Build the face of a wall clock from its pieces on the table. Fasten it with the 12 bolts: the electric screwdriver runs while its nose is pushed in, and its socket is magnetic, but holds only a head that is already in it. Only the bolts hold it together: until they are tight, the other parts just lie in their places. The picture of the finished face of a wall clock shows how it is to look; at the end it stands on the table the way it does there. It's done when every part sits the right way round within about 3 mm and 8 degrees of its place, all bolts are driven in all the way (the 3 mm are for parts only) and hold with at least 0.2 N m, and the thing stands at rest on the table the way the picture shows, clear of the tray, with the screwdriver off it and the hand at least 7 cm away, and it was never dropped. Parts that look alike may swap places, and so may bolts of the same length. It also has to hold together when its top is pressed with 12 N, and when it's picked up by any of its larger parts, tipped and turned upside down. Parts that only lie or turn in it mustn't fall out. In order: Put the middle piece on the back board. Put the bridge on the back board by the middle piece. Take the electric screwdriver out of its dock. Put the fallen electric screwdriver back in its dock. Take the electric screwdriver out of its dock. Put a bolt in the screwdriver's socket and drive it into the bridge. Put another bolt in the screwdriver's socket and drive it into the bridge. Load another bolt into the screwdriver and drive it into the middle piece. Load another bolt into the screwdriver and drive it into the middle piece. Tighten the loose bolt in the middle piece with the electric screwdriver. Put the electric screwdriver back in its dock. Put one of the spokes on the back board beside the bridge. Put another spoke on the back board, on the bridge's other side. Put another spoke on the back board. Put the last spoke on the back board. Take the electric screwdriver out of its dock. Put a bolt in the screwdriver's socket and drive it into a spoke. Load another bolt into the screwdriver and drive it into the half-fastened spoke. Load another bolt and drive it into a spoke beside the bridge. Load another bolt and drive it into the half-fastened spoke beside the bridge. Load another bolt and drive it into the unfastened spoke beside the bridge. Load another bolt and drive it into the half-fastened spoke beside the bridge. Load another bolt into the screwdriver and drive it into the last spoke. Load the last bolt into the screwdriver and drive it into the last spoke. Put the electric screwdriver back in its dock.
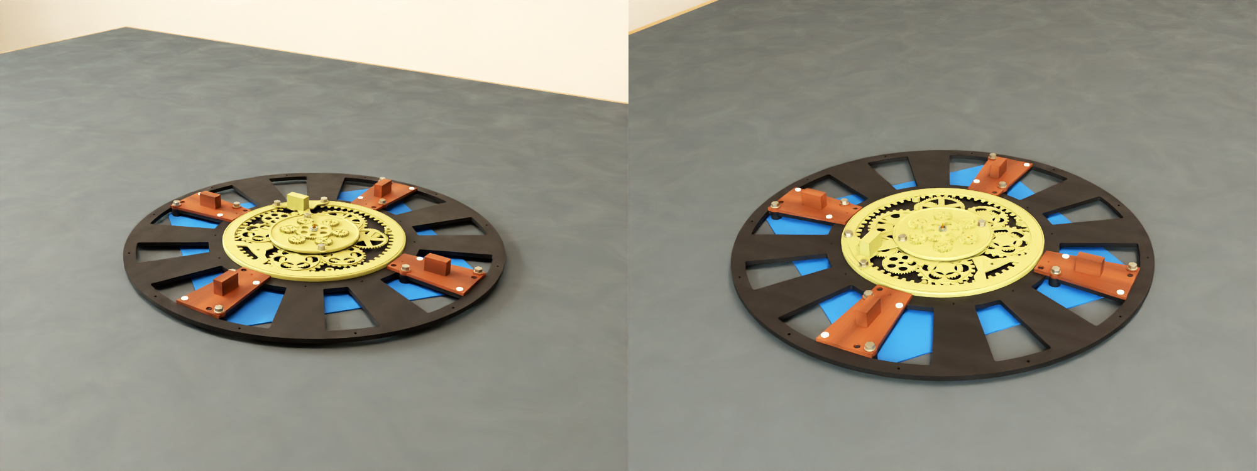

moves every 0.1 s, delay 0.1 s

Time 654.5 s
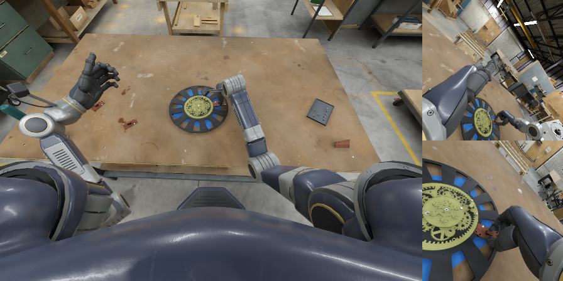C564 R512642377500600503484497599005t515533624i516561625m507545563r490544556l478542551e546620284 L425579345594503533533505406000t564404580i523420604m505416611r487422605l468431591e421625250 E500564

R501497499t500499500i500501500m500500506r500498507l500498506
R501496499m499501503r500499505l500500505
R501496500m500500502r500500503
R501497500m500500502r500500502
R501498499
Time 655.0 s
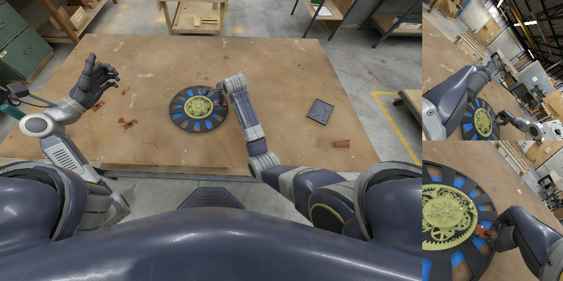C564 R512640377500600503484497599007t515532624i516562625m506545570r490540565l479539559e546620284 L425579345594503533533505406000t564404580i523420604m505416611r487422605l468431591e421625250 E500564

Rm500500502
hold
Rm500499501
Rm500499501
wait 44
R501496499
R501491499
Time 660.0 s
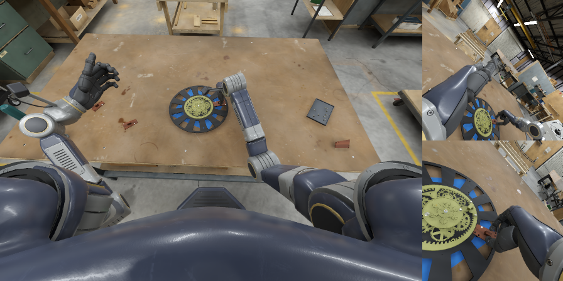C564 R512640377500600503484497599006t515532624i516562625m507544574r490541566l478539559e546620284 L425579345594503533533505406000t564404580i523420604m505416611r487422605l468431591e421625250 E500564

R504483498t500491500i499509500
R510475496t500483500i499516500
R522476491499500500500
R537486486497501500500t500492500
R547494482497501500500
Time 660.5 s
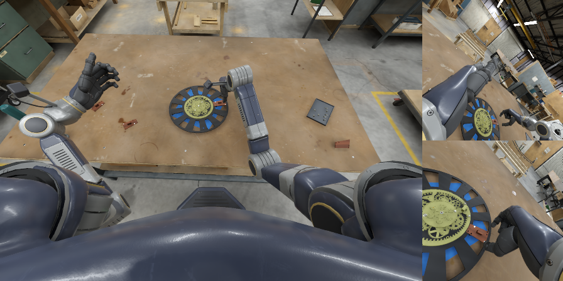C564 R519630374500600502484498599029t515517624i515577625m507544574r490541566l478539559e548620285 L426579345594503533533505406000t564404580i523420604m505416611r487422605l468431591e421625250 E500564

R549496481497500500500
R549496481497500500500
R549497481497501499500
R549497481497501499500
R549498481496500500500
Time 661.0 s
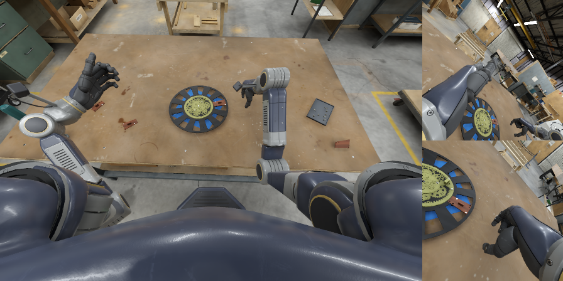C564 R543628365500600498485502599030t515515624i515578625m506544574r490541566l478539559e554623280 L425579345594503533533505406000t564404580i523420604m505416611r487422605l468431591e420625250 E500564

R550499482496501500500
R549500482497501499500
R549499481497501499500
R549499480497501499500
R549499480497500500500
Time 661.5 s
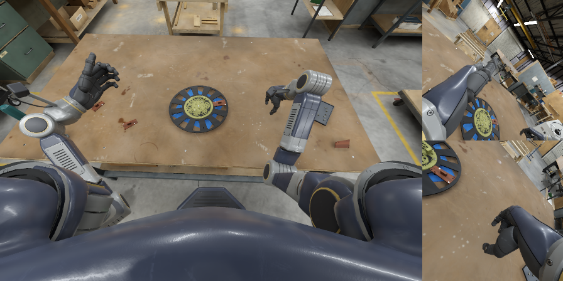C564 R570628355501600491487509599030t515515624i515578625m506544574r490541566l478539559e560623278 L425579345594503533533505406000t564404580i523420604m505416611r487422605l468431591e420625250 E500564

R548499481497500500500
R549500482497501499500
R549500482497501499500
R549500481497501499500
R548500481497501499500
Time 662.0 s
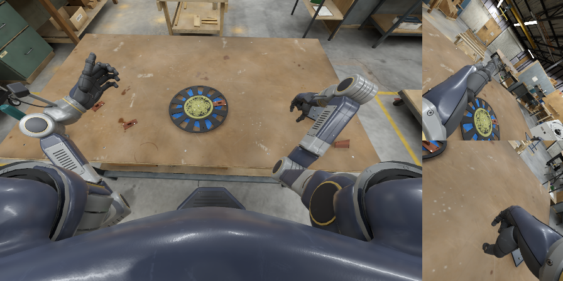C564 R599628344501599486488514598030t515515624i515578625m506544574r490541566l478539559e571621279 L425579345594503533533505406000t564404580i523420604m505416611r487422605l468431591e420625250 E500564

R548500480497501500500
R548501480497500500500
R549502481498500499500
R549503481498501499500
R548504481497501499500
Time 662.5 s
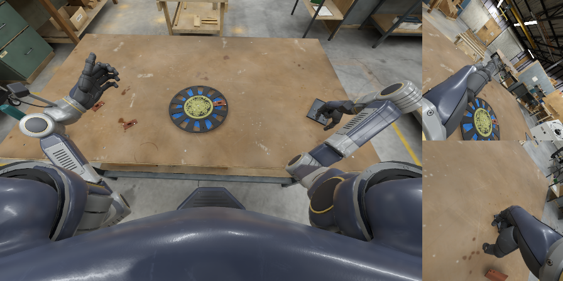C564 R623629334501598481489519598030t515515624i515578625m506544574r490541566l478539559e580617280 L425579345594503533533505406000t564404580i523420604m505416611r487422605l468431591e420625250 E500564

R548504481497501499500
R547504481497501499500
R545504481498501499500
R537504484498500499500
R526503489
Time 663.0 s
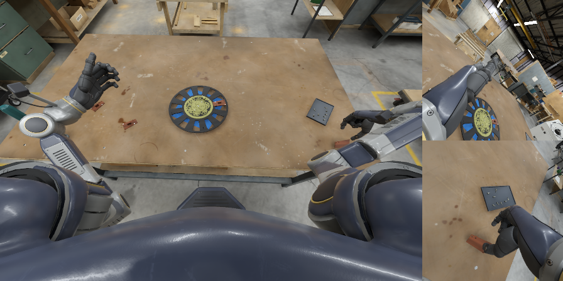C564 R649631324501597476491524597030t515515624i515578625m506544574r490541566l478539559e594608280 L425579345594503533533505406000t564404580i523420604m505416611r487422605l468431591e420625250 E500564

R514501494
hold
R500499499500500499500
hold
hold
